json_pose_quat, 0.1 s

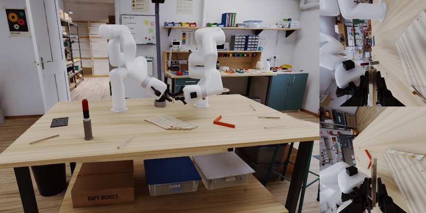R 442 -25 949, 15 83 -54, -9 -54 -84, 18. L 386 30 934, -17 -96 -21, 4 20 -98, 16. Camera 1562 -283 1245, -94 17 -30, 17 98 0
{"right": {"position": [0.442, -0.025, 0.949], "rotation": [0.476, -0.875, 0.076, -0.043], "gripper": 0.018}, "left": {"position": [0.386, 0.030, 0.934], "rotation": [0.055, -0.068, -0.774, 0.627], "gripper": 0.016}}

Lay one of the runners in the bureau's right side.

{"right": {"position": [0.442, -0.022, 0.947], "rotation": [0.476, -0.875, 0.075, -0.044]}, "left": {"position": [0.386, 0.030, 0.935], "gripper": 0.014}}
